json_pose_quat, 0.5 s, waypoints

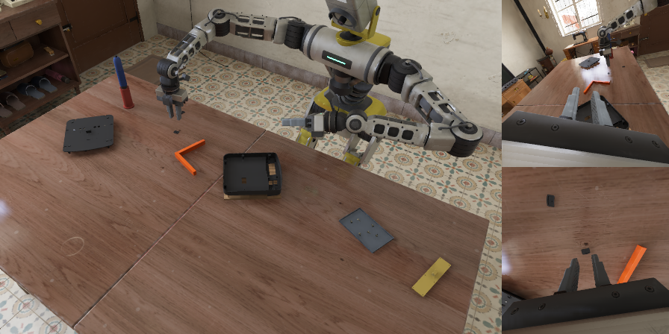R 497 -452 842, 0 0 -100, -34 94 0, 24. L 422 37 1024, 44 -87 -22, -82 -28 -50, 23. Base. Camera 1199 577 1748, -53 -47 -70, -67 74 1
{"right": {"position": [0.497, -0.452, 0.842], "rotation": [0.002, 0.174, -0.985, 0.002], "gripper": 0.024}, "left": {"position": [0.422, 0.037, 1.024], "rotation": [0.175, 0.533, -0.573, 0.598], "gripper": 0.023}, "base": [0.000, 0.000, 0.000]}

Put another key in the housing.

{"right": {"position": [0.503, -0.445, 0.841], "rotation": [0.001, 0.182, -0.983, 0.001]}, "left": {"position": [0.422, 0.042, 1.024], "rotation": [0.169, 0.537, -0.569, 0.599]}}
